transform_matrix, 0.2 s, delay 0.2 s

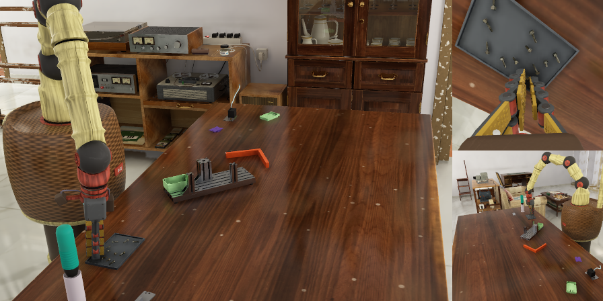R 359 -462 24, -14 1 -99, 53 -85 -8, 6. Base. Camera 1052 -1520 809, -27 88 -39, 96 27 -4
matrix: 0.839 0.527 -0.136 0.359 0.533 -0.846 0.009 -0.462 -0.110 -0.080 -0.991 0.024; gripper: 0.006
base: 0.000 0.000 0.000

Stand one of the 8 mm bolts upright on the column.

matrix: 0.839 0.527 -0.136 0.362 0.533 -0.846 0.010 -0.459 -0.110 -0.081 -0.991 0.032; gripper: 0.004
